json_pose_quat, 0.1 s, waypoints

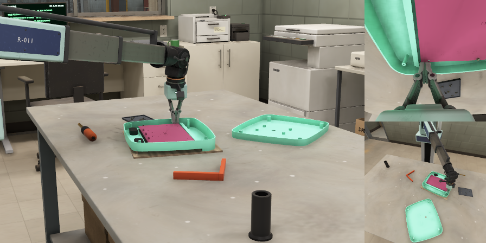R 779 446 41, 3 14 -99, -98 20 0, 0. Base. Camera 56 -1239 473, 40 89 -23, 91 -41 -1
{"arm": {"position": [0.779, 0.446, 0.041], "rotation": [0.055, -0.632, 0.772, 0.045], "gripper": 0.000}, "base": [0.000, 0.000, 0.000]}

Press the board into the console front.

{"arm": {"position": [0.780, 0.446, 0.036], "rotation": [0.044, -0.632, 0.772, 0.037]}, "base": [0.000, 0.000, 0.001]}
